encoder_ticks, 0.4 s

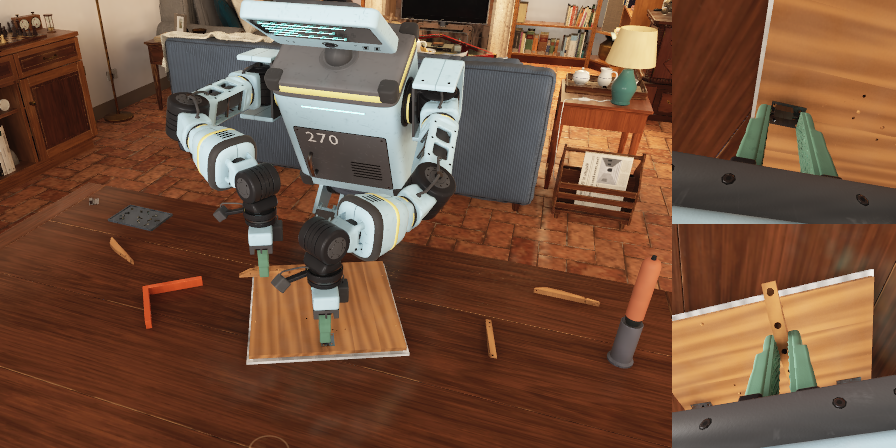R joints 123 9 -102 73 -84 79 129, 566 -13 81, 0 1 -100, -91 -42 -1, 10. L joints 103 12 -62 47 -119 95 -36, 673 170 47, 0 0 -100, -91 -42 0, 27. Torso joints 361. Base. Camera 1484 485 784, -82 -29 -50, -34 94 1
3450,2148,882,2884,1095,2948,3513,10,3216,2187,1340,2582,695,3125,1638,27,361,0,0,2048

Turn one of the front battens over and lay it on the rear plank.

3450,2148,882,2884,1095,2948,3513,0,3224,2270,1346,2707,731,3180,1566,30,361,0,0,2048
